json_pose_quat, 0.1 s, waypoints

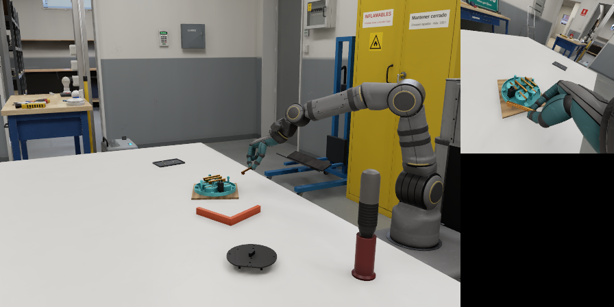R 418 -335 96, 41 15 -90, 33 -94 -1, 0, tips 13 32 103, 14 47 104, 6 38 54. Base. Camera 1007 818 448, -39 -89 -23, -91 41 -1
{"arm": {"position": [0.418, -0.335, 0.096], "rotation": [0.042, -0.961, -0.163, -0.221], "gripper": 0.000, "thumb": [0.013, 0.032, 0.103], "index": [0.014, 0.047, 0.104], "middle": [0.006, 0.038, 0.054]}, "base": [0.000, 0.000, 0.000]}

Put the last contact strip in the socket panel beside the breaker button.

{"arm": {"position": [0.419, -0.335, 0.096], "rotation": [0.043, -0.961, -0.163, -0.221], "thumb": [0.013, 0.036, 0.102], "index": [0.014, 0.044, 0.103]}, "base": [0.035, -0.025, -0.002]}
